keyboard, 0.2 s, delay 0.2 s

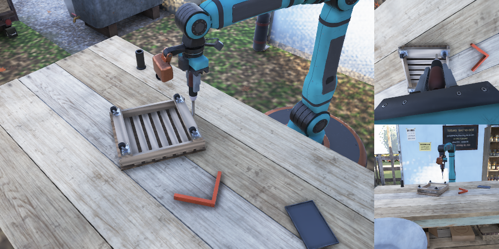R 11 639 883, 0 100 0, 51 -1 -86, 30. Base. Camera 889, -1 68 73, 100 1 0

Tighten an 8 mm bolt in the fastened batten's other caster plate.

> a20 f2 w41 x30
